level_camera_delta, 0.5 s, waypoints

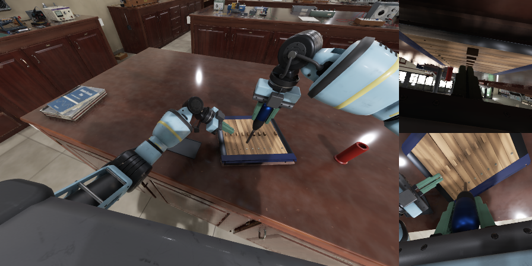R 213 316 338, -6 100 0, 93 6 -36, 35. L 142 454 402, 81 57 -9, 11 0 99, 2. Base. Head 12 50. Camera 522, 0 76 65, 100 0 0

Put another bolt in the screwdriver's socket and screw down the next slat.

R516479557504501539490 L500500500500500500501 B500500500
